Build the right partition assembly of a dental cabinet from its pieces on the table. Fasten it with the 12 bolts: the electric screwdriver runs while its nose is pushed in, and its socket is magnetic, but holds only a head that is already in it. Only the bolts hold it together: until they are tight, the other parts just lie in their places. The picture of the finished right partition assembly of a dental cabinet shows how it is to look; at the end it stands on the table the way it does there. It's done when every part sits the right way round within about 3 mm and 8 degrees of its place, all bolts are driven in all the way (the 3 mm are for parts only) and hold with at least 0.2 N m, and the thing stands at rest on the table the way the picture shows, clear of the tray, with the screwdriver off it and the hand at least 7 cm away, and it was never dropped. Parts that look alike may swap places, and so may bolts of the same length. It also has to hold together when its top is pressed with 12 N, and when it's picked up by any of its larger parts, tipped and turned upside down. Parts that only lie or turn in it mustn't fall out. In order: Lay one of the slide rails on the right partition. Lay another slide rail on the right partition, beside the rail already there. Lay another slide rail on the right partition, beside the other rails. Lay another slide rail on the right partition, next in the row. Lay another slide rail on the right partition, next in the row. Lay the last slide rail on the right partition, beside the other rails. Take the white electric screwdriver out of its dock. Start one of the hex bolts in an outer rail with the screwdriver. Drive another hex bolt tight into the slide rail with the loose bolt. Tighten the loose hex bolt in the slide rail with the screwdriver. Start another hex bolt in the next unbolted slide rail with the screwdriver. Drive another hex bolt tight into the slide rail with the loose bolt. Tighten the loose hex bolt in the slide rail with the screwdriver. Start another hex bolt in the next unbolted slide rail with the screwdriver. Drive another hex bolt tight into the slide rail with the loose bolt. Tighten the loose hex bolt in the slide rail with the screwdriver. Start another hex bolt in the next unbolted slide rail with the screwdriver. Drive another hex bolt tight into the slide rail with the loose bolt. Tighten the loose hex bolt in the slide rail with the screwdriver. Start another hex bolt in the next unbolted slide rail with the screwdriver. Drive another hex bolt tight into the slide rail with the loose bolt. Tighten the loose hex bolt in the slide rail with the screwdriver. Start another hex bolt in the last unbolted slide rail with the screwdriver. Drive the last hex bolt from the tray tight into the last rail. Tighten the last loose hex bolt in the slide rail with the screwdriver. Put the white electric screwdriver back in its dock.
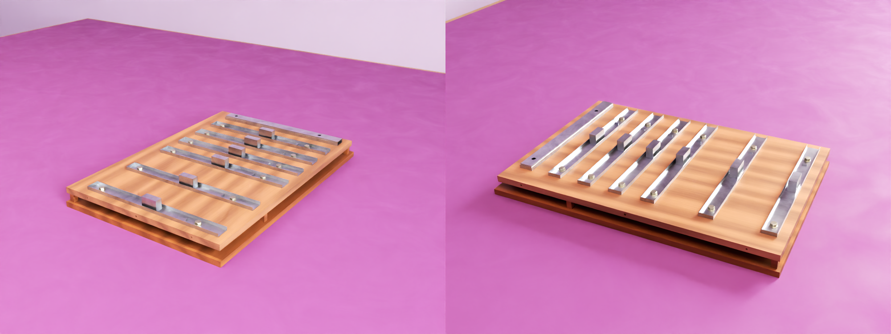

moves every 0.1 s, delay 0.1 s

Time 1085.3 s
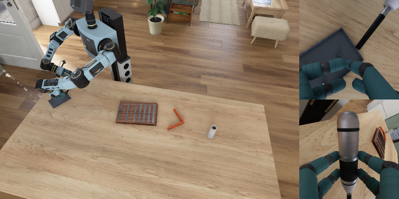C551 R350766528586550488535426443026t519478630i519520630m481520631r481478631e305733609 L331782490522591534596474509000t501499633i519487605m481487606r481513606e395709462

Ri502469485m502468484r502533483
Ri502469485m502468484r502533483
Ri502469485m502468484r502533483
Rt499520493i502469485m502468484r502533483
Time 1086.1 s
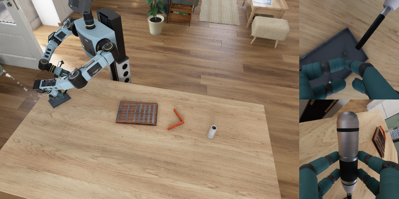C551 R348766527586550488535426443026t518478630i519520630m481520631r481478631e303733609 L330782489522591534596474509000t501499633i519487605m481487606r481513606e393709462

Ri502469485m502468484r502533483
Ri502469485m502468484r502533483
Ri502469485m502468484r502533483
Ri502469485m502468484r501533483
Ri502469485m502468484r501533483
Ri502469485m501468484r501533483
Ri501469485m501468484r501533483
Ri501469485m501468484r501533483
Ri501469485m501468484r501533483
Ri501469485m501468484r501533483
Ri501469485m501468484r501533483
Ri501469485m501468484r501533483
Ri501469485m501468484r501533483
Ri501469485m501468484r501533483
Ri501469485m501468484r501533483
Ri501469485m501468484r501533483
Ri501469485m501468484r501533483
Ri501469485m501468484r501533483
Ri501469485m501468484r501533483
Ri501469485m501468484r501533483
Ri501469485m501468484r501533483
Ri501469485m501468484r501533483
Ri501469485m501468484r501533483
R499502500i501469485m501468484r501533483 L500503501
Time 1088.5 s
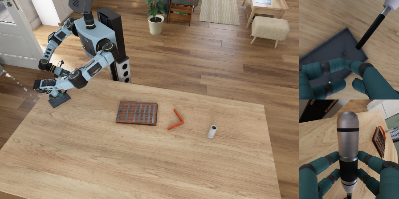C551 R348766527586550488535426443026t518478630i519520630m481520631r481478631e303733609 L330782489522592534596474509000t501499633i519487605m481487606r481513606e393709462

R495509498500501500500i501469485m501468484r501533483 L496510503
R492514497501502500500i501469485m501468484r501533483 L494516504
R493516497i501469485m501468484r501533483 L495517504
R496513498i501469485m501468484r501533483 L497514502
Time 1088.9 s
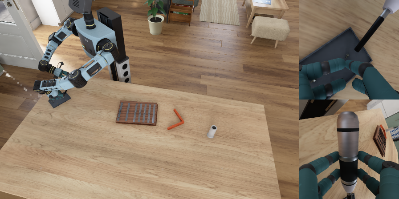C551 R346769526586550487535426442026t518478630i519520630m481520631r481478631e303734608 L328785490522591534596474509000t501499633i519487605m481487606r481513606e391711464

R499510498i501469485m501468484r501533483 L500510501
R500506499i501469485m501468484r501533483 L501507500
R501504500i501469485m501468484r501533483 L501505500
R501503500i501469485m501468484r501533483 L501504500
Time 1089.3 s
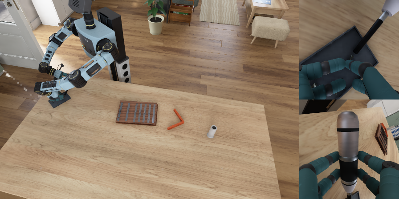C551 R345773526586550487534426442026t518478630i519520630m481520631r481478631e304735607 L327789490522591534596474509000t501499633i519487605m481487606r481513606e390713466

R501503500i501469485m501468484r501533483 L502504500t500501500
Ri501469485m501468484r501533483 L502501500t500502500
Ri501470485m501468484r501533483 Lt500501500
Ri501470485m501468484r501533483
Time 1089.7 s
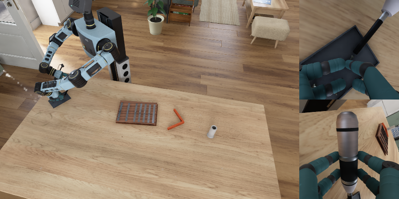C551 R345774526586550487534426442026t518478630i519520630m481521631r481479631e304735607 L327789490522591534596474509000t501500632i519487605m481487606r481513606e390713467

R501500500i501470485m501468484r501533483
Ri501470485m501467484r501533483
Ri501470485m501467484r501533483
Ri501470485m501467484r501533483
Ri501470485m501467484r501533484
Ri501470485m501467484r501533484
Ri501470485m501467484r501533484 Lt500500499
Ri501470485m501467484r501533484
Ri501470485m501467484r501533484
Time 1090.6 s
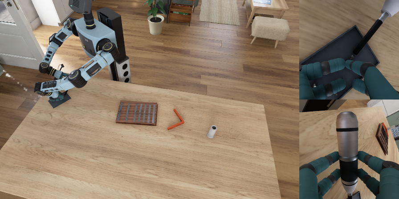C551 R345774526586550487535426443026t518478630i519520630m481521631r481479630e304735607 L327789490522591534596474509000t501500632i519487605m481487606r481513606e390713467

R501499499i501470485m501467484r501532484 L501502500t500498500
R500499498i501470485m501467484r501532484 L501503500t500500501
Ri501470485m501467484r501533484
R499500497i501470485m501467484r501533484 Lt500499500
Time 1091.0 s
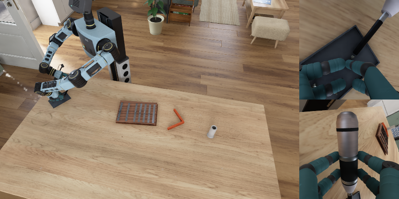C551 R345774526585550487535426442026t518478630i519520630m481521631r481479630e304735607 L327789490522591534596474509000t501500632i519487605m481487606r481513606e390713467

R499500497i501470485m501467484r501533484
R499500497i501470485m501467484r501532484
R499499497i501470485m501467484r501532484
R499499497i501470485m501467484r501532484
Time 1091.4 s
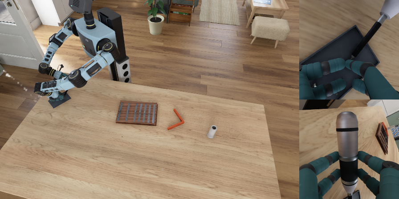C551 R345774525586550487535426443026t518478630i519520630m481521631r481479630e304736606 L327789490522591534596474509000t501500633i519487605m481487606r481513606e389714467

R499500497i501470485m501467484r501532484
R500500497i501470485m501467484r501532484 Lt499498499
R500500497i501470485m501467484r501532484
R500499497i501470485m501467484r501532484
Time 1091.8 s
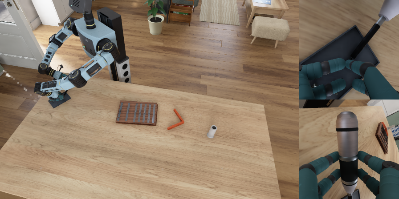C551 R344774524586550487535426443026t518478630i519520630m481521631r481479630e304736605 L327789490522591534596474509000t501500633i519487605m481487606r481513606e389714467

Ri501470485m501467484r501532484
Ri501470485m501467484r501532484
R500499500i501469485m501467484r501533484
R501497501i501469485m501467484r501533484
R501495502i501470485m501467484r501533484 L501500500t500498499
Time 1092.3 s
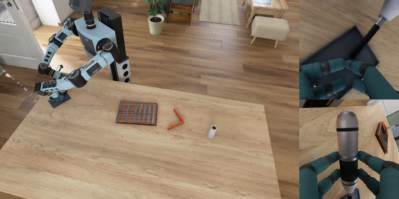C551 R344774524585550487535426442026t518478630i519520630m481521631r481479630e304736604 L327789490522591534596474509000t501500632i519487605m481487606r481513606e389714467

R502492503i501469485m501467484 L501496499
R503489504i501469485m501467484 L501491499
R504487505i501469485m501468484r501533483 L501488500
R504490504i501469485m501468484r501533483 L502493501t500501500
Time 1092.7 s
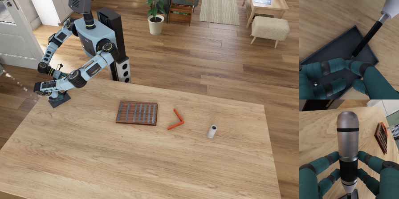C551 R344772524586550487534426442026t518478630i519520631m481521631r481479631e304735606 L327788490522591534596474509000t501498632i519487605m481487606r481513606e390713467

R503494503i501469485m501468484r501533483 L502497501
Ri501469485m501468484r501533483
Ri501469485
hold
R501499500
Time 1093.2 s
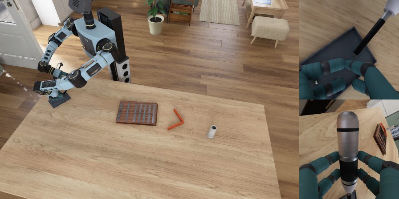C551 R345770525586550487534426442026t518478630i519520631m481521631r481479631e304734607 L327787490522592534596474509000t501499632i519487605m481487606r481513606e390712466

hold
hold
hold
hold
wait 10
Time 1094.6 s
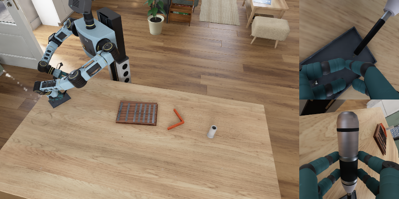C551 R345770525586550487534426442026t518478630i519520631m481521631r481479631e304734607 L327787490522592534596474509000t501499632i519487605m481487606r481513606e390712466

hold
hold
hold
hold
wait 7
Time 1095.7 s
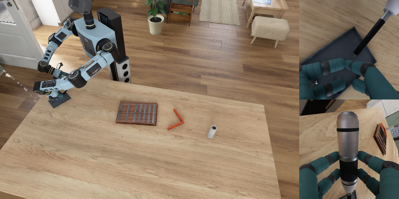C551 R345770525586550487534426442026t518478630i519520631m481521631r481479631e304734607 L327787490522592534596474509000t501499632i519487605m481487606r481513606e390712466

hold
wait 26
R501498500
R501494500 L501496500
R503488501500501499500 L502492500500499501500
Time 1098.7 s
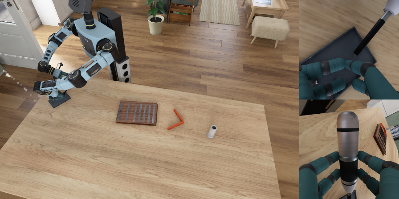C551 R345770525586550487534426442026t518478630i519520631m481521631r481479631e304734607 L327787490522592534596474509000t501499632i519487605m481487606r481513606e390712466

R509482505503505495500 L504489498501498502500
R516478508506510490500 L507488494503496503500
R525473504510516484500 L513489488505492505500e524494476
R531469495513521479500 L520489481506489507500
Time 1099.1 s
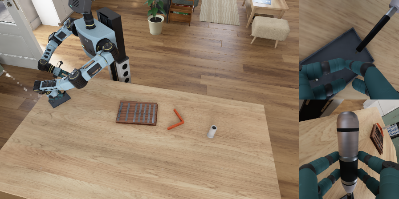C551 R347765526587546484528426438026t518478630i519520631m481521631r481479631e304733610 L328784490519592535596476511000t501499632i519487605m481487606r481513606e392711463

R533467479514524476500 L526489474507486508500
R531468465515524476500 L531488468508485509500
R527472453514523477500e506516483 L533489466509486509500
R522475446512521479500t501521492 L534491465508486509500
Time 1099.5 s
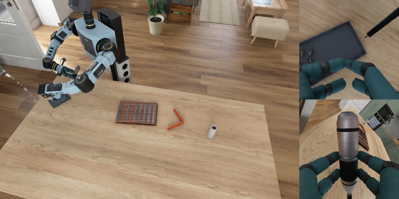C551 R357755520590529467493434425026t518478630i519520631m481521631r481479631e306735614 L334780482505590543596483523000t501499632i519487605m481487606r481513606e407709452

R517478442511519481500 L534492465508487508500e557499482
R513481440510518482500 L534493465507487508500
R510484438510517483500 L535493465507488508500
R508486437509517484500 L536495465507488508500
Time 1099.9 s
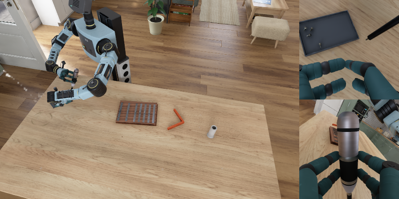C551 R363747501586514451463450421026t519478630i519520631m481521631r481479631e308740604 L345777470489585551592490537000t501499632i519487605m481487606r481513606e427709444

R505488436509516486500 L535495465507489507500
R502489436508516486500 L534495465507488507500
R500490437508515487500e510503454 L534495465507488508500
R498491437508515487500 L534495465507487508500e539496504
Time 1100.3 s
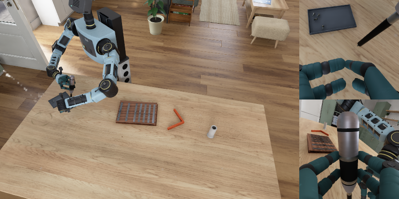C551 R364743479578506437442467425026t519478630i519520631m481521631r481479631e312744589 L356775458474580555587495549000t501499632i519487605m481487606r481513606e444709443

R495492437508515487500 L534496466507487508500
R493493438508514487500 L533497466508486509500
R490495438508514488500 L532498468508485509500
R489496440507514488500 L530498470508485510500
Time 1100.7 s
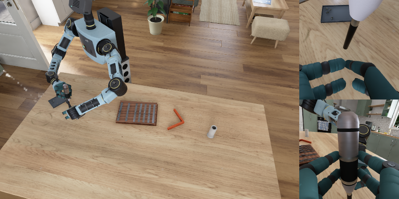C551 R362741457567501426427484433026t519478630i519520631m481521631r481479631e316744574 L367774446458571556579498561000t501499632i519487605m481487606r481513606e457708445

R490497449506512490500 L525498475507486509500
R491498460505510492500 L518499482506489508500
R494499476 L511499490504493505500
hold
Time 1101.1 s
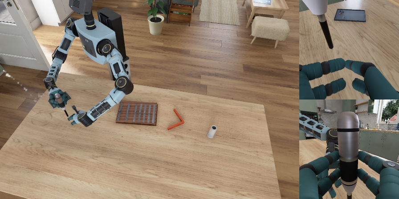C551 R359740439557499418418499443026t519478630i519520631m481521631r481479631e323742561 L375773436442561554568500573000t501499632i519487605m481487606r481513606e466708448

hold
R500498500
hold
hold
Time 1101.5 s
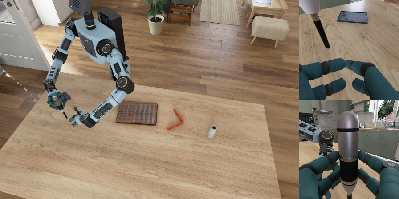C551 R357740436555499416416501445026t519478630i519520631m481521631r481479631e324741559 L376773435439559553566500575000t501499632i519487605m481487606r481513606e467708448

hold
B498501500
B494505500
B487511500
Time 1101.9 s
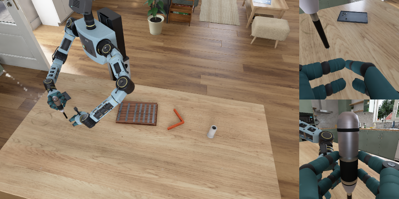C551 R358740436555500416416501445026t519478630i519520631m481521631r481479631e325741558 L376773435439559553566500575000t501499632i519487605m481487606r481513606e467708448

B480517500
B474523500
B468527500
B463531500
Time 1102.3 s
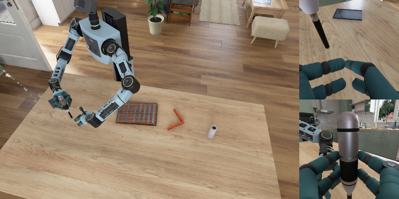C551 R369740436555499416416501445026t519478630i519520631m481521631r481479631e335741559 L387773436439559553566500575000t501499632i519487605m481487606r481513606e478708449

B458535500
B454539500
B451542500
B449543501
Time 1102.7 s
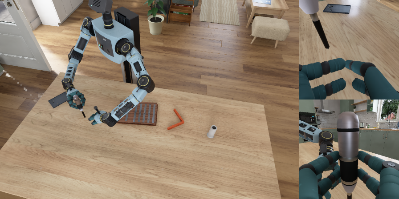C551 R392740438555500416416501445026t519478630i519520631m481521631r481479631e359741560 L411773437439559553566500575000t501499632i519487605m481487606r481513606e501708451

B448544501
B448544500
B449544500
B450543500
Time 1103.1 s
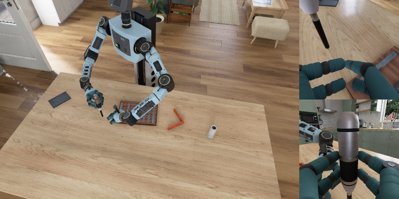C551 R423740439555500416416501445026t519478630i519520631m481521631r481479631e389741562 L441773439439559553566500575000t501499632i519487605m481487606r481513606e531708452

B452541500
B456538500
B460534500
B464530500
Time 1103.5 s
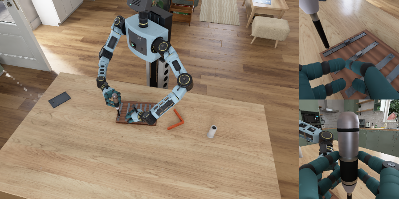C551 R451740441555500416416501445026t519478630i519520631m481521631r481479631e417741564 L469773440439559553566500575000t501499632i519487605m481487606r481513606e559708454

B470525500
B476520500
Rm501468484r501533483 B482515500
Rm501468484r501533483 B489509500
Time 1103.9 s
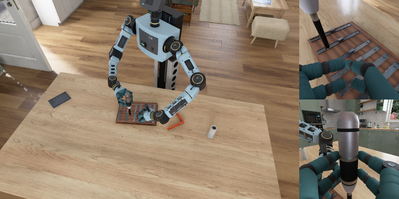C551 R469740442555500416416501445026t519478630i519520631m481521631r481479631e435741565 L487773441439559553566500575000t501499632i519487605m481487606r481513606e577708455

Rm501468484r501533483 B496504500
Rm501468484r501533483
Rm501468484r501533483
R501498502500500500500m501468484r501533483
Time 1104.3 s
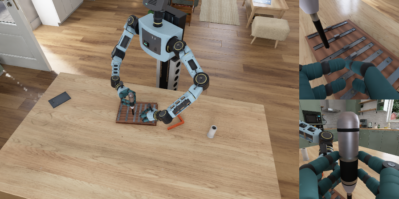C551 R472740442555500416416501445026t519478630i519520631m481521631r481479631e439741565 L491773442439559553566500575000t501499632i519487605m481487606r481513606e581708455

Rm501468484r501533483
R502498502m501468484r501533483
Ri501469484m501468484r501533483
Ri501469484m501468484r501533483
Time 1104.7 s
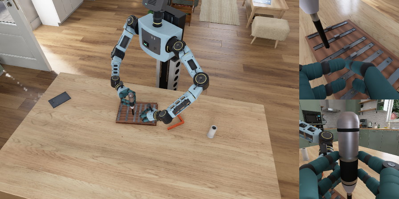C551 R472740442555500416416501445026t519478630i519520631m481521631r481479631e438741565 L491773442439559553566500575000t501499632i519487605m481487606r481513606e581708455

Rt499521491i501469484m501468484r501533483
Ri501469484m501468484r501533483
Ri501469484m501468484r501533483
Rt500521492i501469484m501468484r501533483
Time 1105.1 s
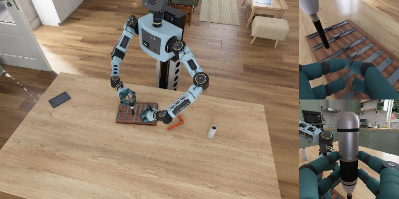C551 R472740442555500416416501445026t518479630i519520631m481521631r481479631e438741565 L491773442439559553566500575000t501499632i519487605m481487606r481513606e581708455

Ri501469484m501468484r501533483
Ri501469484m501468484r501533483
Ri501469484m501468484r501533483
Ri501469484m501468484r501533483
Ri501469484m501468484r501533483
Ri501469484m501468484r501533483
Ri501469484m501468484r501533483
Ri501469484m501468484r501533483
Ri501469484m501468484r501533483
Ri501469484m501468484r501533483
